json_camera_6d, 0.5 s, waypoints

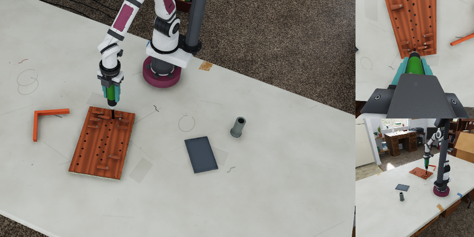R -242 -80 1358, -11 57 81, -93 -36 12, 34. Camera 1255, 11 -57 -82
{"arm": {"position": [-0.242, -0.080, 1.358], "rotation": [-0.361, 0.740, -0.567, -0.926, -0.356, 0.125], "gripper": 0.034}}

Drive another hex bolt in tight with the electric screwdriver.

{"arm": {"position": [-0.240, -0.091, 1.343], "rotation": [-0.361, 0.740, -0.568, -0.926, -0.356, 0.124], "gripper": 0.000}}
